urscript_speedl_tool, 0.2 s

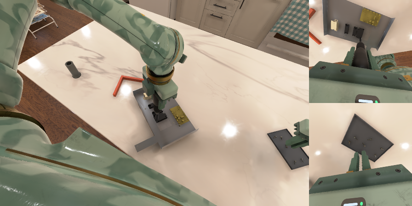R 528 546 157, -8 100 -2, 86 6 -51, 9. L 12 397 256, -1 100 0, 51 1 -86, 34. Base. Head 28 58. Camera 599, 0 85 53, 100 0 0

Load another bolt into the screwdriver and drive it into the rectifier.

speedl(in_tool([0.024, 0.060, 0.043, -0.26, -0.14, -1.09]), a=5) # right
rq_move(232) # right
speedl(in_tool([0.000, 0.000, 0.000, 0.00, 0.00, 0.00]), a=5) # left
rq_move(198) # left
set_base([0.000, 0.000, 0.00])
set_head([0.00, 0.00])
